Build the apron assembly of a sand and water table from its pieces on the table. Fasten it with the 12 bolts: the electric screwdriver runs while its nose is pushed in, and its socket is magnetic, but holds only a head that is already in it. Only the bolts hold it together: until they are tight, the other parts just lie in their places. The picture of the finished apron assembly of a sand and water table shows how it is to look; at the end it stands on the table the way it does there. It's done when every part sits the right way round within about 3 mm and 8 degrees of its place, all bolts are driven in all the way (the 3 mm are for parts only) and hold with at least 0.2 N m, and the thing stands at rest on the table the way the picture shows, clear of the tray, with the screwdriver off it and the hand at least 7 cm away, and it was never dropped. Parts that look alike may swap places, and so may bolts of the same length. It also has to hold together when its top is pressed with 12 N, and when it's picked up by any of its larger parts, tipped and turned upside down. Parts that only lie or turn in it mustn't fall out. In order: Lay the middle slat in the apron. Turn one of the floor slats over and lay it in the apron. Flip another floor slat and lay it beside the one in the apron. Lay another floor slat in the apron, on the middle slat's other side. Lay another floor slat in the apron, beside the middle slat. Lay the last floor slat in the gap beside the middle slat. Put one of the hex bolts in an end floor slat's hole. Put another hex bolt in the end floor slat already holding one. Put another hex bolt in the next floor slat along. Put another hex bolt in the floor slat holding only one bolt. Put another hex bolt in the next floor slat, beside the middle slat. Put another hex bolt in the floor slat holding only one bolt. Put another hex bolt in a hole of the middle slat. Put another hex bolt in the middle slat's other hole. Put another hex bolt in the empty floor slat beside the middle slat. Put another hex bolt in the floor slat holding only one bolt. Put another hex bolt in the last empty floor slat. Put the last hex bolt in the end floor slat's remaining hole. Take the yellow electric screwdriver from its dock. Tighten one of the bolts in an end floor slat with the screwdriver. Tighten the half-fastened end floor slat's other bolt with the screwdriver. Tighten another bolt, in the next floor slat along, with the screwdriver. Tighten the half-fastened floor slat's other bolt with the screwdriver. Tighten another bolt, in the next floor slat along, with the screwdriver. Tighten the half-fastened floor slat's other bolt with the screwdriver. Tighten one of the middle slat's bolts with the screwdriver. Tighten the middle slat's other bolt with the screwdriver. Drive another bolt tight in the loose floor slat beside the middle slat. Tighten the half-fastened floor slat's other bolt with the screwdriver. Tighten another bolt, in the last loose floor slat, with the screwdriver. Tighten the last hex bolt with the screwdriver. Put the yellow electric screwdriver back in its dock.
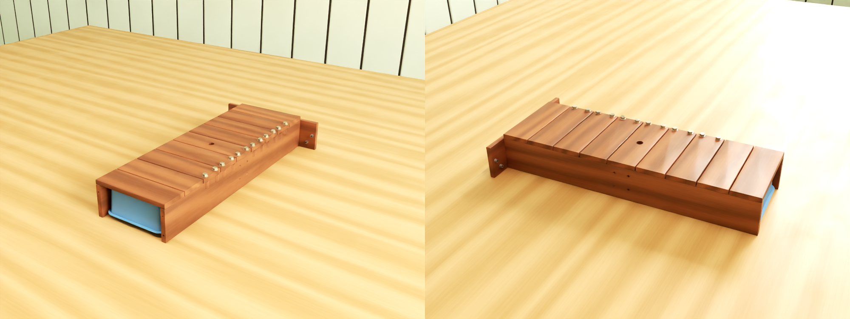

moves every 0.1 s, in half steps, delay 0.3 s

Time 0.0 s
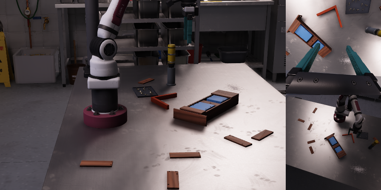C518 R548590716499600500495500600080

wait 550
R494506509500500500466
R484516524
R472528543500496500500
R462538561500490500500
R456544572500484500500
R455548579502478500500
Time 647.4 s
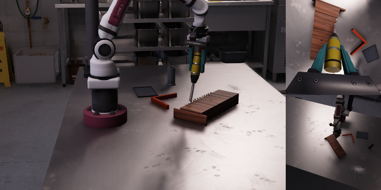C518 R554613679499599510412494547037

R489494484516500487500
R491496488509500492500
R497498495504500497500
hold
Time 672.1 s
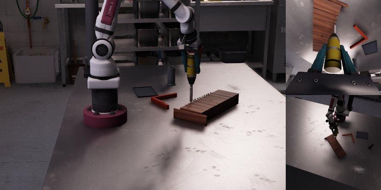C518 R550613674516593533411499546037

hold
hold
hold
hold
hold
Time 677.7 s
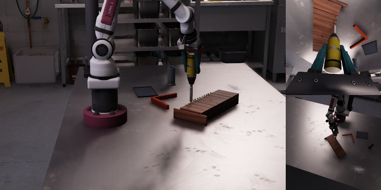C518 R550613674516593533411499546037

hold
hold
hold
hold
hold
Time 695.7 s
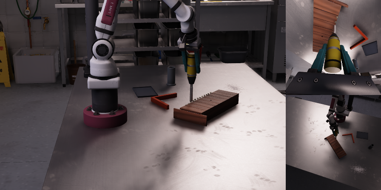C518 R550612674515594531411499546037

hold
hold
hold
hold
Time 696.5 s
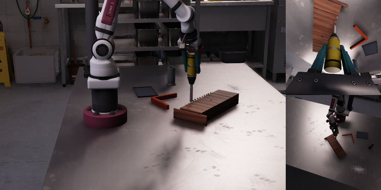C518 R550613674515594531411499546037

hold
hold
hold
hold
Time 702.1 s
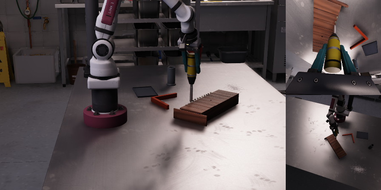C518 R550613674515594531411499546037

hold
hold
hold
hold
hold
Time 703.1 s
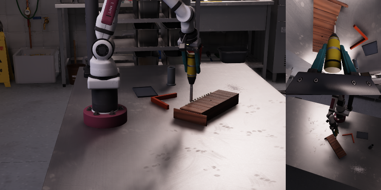C518 R550613674515594531411499546037

hold
hold
hold
hold
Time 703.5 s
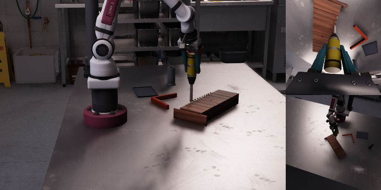C518 R550613674515594531411499546037

hold
hold
hold
hold
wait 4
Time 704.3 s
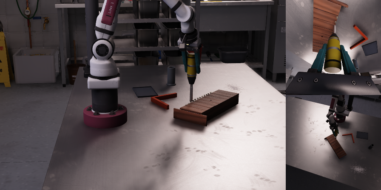C518 R550613674515594531411499546037

hold
hold
hold
hold
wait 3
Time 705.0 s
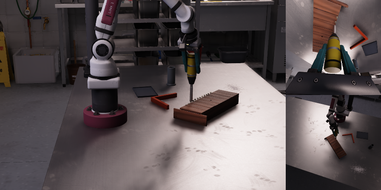C518 R550613674515594531411499546037

hold
hold
hold
hold
hold
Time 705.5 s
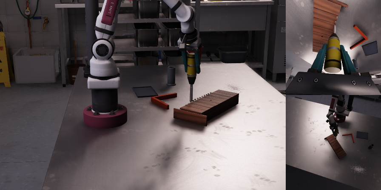C518 R550613674515594531411499546037

hold
hold
hold
hold
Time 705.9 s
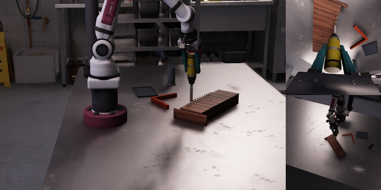C518 R550613674515594531411499546037

hold
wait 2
R500500500
R498498500
R498498502
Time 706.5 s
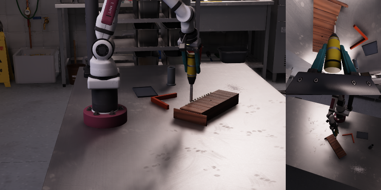C518 R550613674515594531411499546037

hold
R498500500
hold
hold
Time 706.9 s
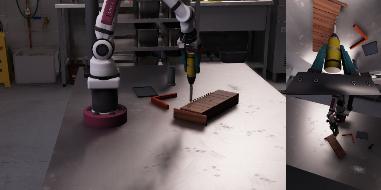C518 R550613674515594531411499546037

R500500500
R500502500
hold
hold
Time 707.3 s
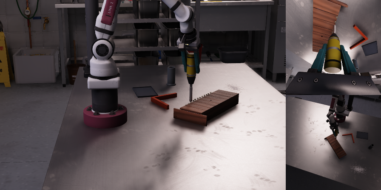C518 R550613674515594531411500546037

hold
hold
hold
hold
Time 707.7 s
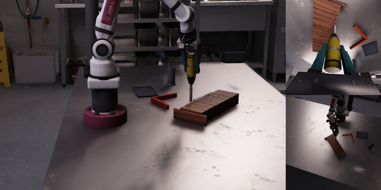C518 R550613674515594531411499546037

hold
hold
hold
hold
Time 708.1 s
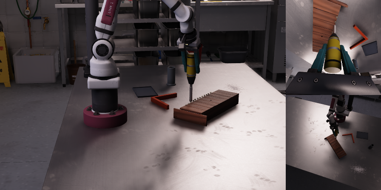C518 R550613674515594531411499546037

hold
hold
hold
hold
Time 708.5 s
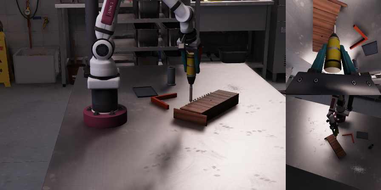C518 R550613674515594531411499546037

hold
hold
hold
hold
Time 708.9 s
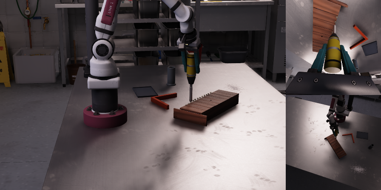C518 R550613674515594531411499546037

hold
hold
hold
hold
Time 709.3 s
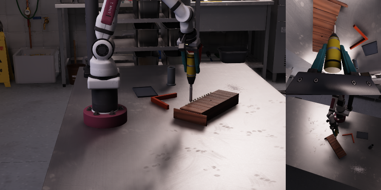C518 R550613674515594531411499546037

hold
hold
hold
hold
hold
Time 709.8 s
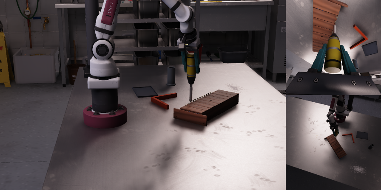C518 R550613674515594531411499546037

hold
hold
hold
hold
hold
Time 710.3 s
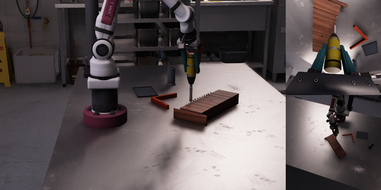C518 R550613674515594531411499546037

hold
hold
hold
hold
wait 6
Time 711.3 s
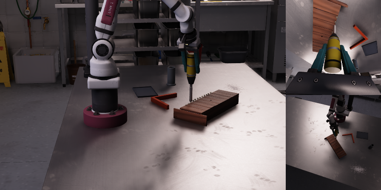C518 R550613674515594531411499546037

hold
hold
hold
hold
hold
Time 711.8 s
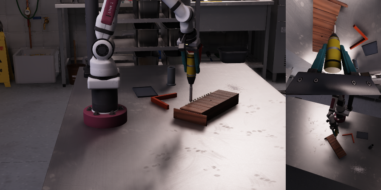C518 R550613674515594531411499546037

hold
hold
hold
hold
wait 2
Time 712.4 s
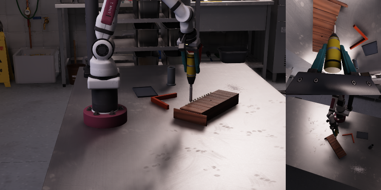C518 R550613674515594531411499546037

hold
hold
hold
hold
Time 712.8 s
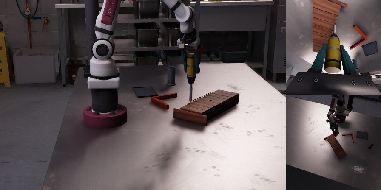C518 R550613674515594531411499546037

hold
hold
hold
hold
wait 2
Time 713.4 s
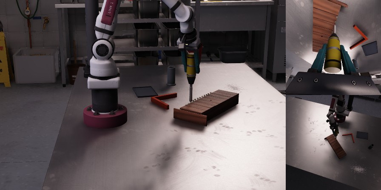C518 R550613674515594531411499546037

hold
hold
hold
hold
hold
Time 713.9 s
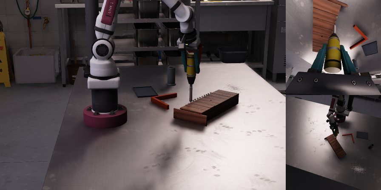C518 R550613674515594531411499546037

hold
hold
hold
hold
hold
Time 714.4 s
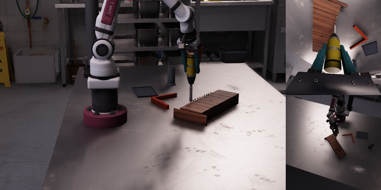C518 R550613674515594531411499546037

hold
hold
hold
hold
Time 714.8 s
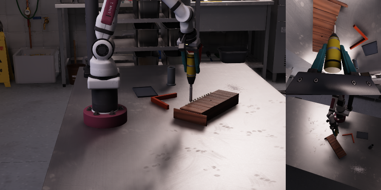C518 R550613674515594531411499546037

hold
hold
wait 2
R500500500
R500498500
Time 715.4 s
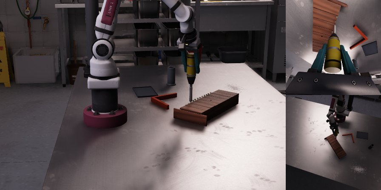C518 R550613674515594531411499546037

R500494500
R500490500
R500488500
R500488500
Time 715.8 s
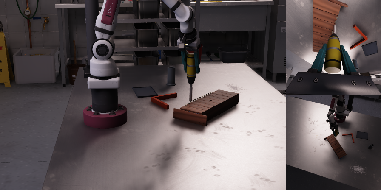C518 R550613674515594531411499546037

R500490500
R500492500
R500494500
hold
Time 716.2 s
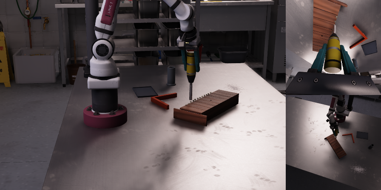C518 R550611674515594531411499546037

hold
hold
hold
hold
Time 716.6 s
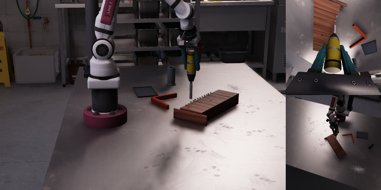C518 R550610674515594531411499546037

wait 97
R500502500
R500506498
R500508498
R500506498
R502504500
R502502500
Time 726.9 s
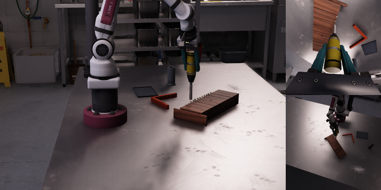C518 R550611674515594531411499546037

R500502500
R498504500
R500504500
hold
